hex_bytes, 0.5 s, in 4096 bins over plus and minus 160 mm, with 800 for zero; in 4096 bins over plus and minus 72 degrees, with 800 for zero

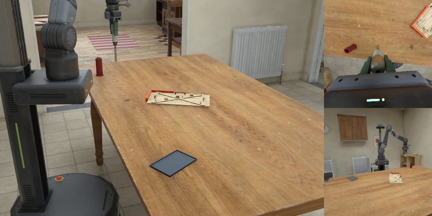R -260 364 1904, 0 100 2, 53 2 -85, 35. Base. Camera 1420, 0 39 92, 100 0 0

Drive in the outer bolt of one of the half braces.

8BEDB48DE7FD8029ABFCA800800800
